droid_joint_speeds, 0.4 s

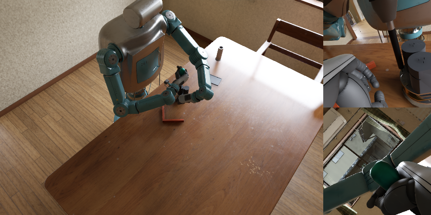R joints 31 14 -41 106 111 -56 24, 322 91 1006, -77 63 14, 64 77 5, 0, tips 10 52 118, 20 34 117, 6 41 75. L joints 72 4 -71 58 97 -101 -75, 422 22 809, -25 24 -94, 70 72 0, 2, tips 17 -35 106, 18 -59 108, 6 -43 74. Torso joints 251. Base. Camera 972 -814 2031, -40 46 -79, 75 67 1

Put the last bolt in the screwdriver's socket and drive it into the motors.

[-0.01, 0.00, 0.00, -0.01, 0.01, -0.01, -0.03, 1.00, 0.000, 0.000, 0.000, 0.000, 0.000, 0.000, 0.000, 0.000, 0.000, 0.00, 0.00, 0.00, 0.00, 0.00, 0.00, 0.00, 0.98, 0.000, 0.000, 0.000, 0.000, 0.000, 0.000, 0.000, 0.000, 0.000, 0.000, 0.000, 0.000, 0.000]
